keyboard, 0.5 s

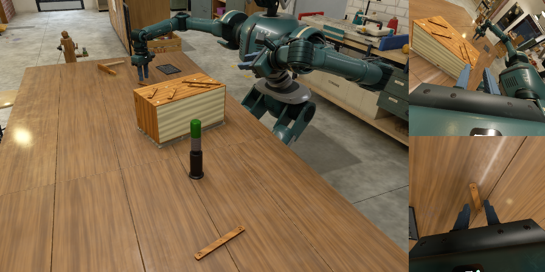R -311 568 1479, 0 100 0, -47 0 -88, 32. L 130 304 924, -56 34 75, 59 -47 65, 30. Base. Camera 1373, 0 53 85, 100 0 0

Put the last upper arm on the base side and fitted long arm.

R> d1 f19 x5
